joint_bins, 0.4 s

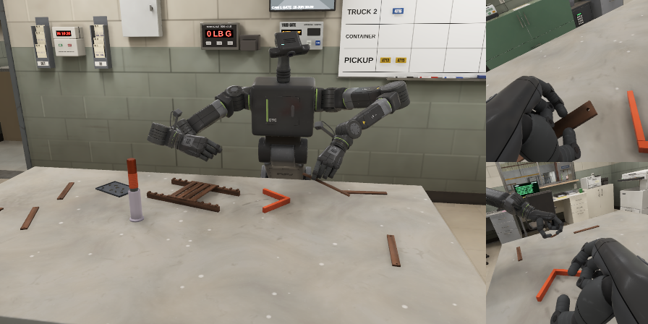R joints 71 38 -35 59 122 -91 -21, 559 -202 173, -49 64 -59, 63 73 27, 17, tips 17 25 106, 17 69 108, 6 44 74, -10 40 66, -22 39 60. L joints 117 47 -121 97 76 -21 55, 623 152 108, 11 -39 -91, -95 22 -21, 8, tips 17 -31 106, 18 -63 108, 6 -45 62, -10 -43 56, -22 -42 51. Torso joints 182. Base. Camera 1990 135 618, -94 -16 -31, -16 99 -1

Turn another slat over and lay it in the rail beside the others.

118 128 139 135 146 139 153 46 128 128 128 128 128 128 128 128 128 128 128 128 128 128 128 82 135 197 163 20 103 250 0 128 128 128 128 128 128 128 128 128 128 128 128 128 128 128 128 128 128 128
